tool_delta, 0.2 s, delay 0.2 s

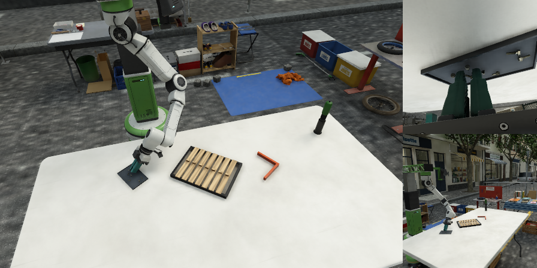R -383 1004 819, -57 76 -31, 48 0 -88, 10. Base. Camera 1032, -2 68 73, 100 3 0

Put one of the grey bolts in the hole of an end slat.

R503499504500500500501
